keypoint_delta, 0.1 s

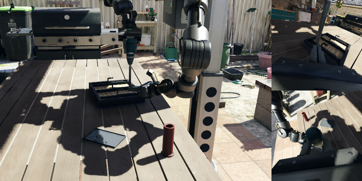R -22 241 1210, 5 65 -76, -100 0 -6, 36. L -17 432 1214, -83 21 52, 53 0 85, 2. Base. Camera 543, 1 34 94, 100 -2 0

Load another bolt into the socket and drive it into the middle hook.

R501502500490500499509500500 L500500500502500504498500497 B500500500
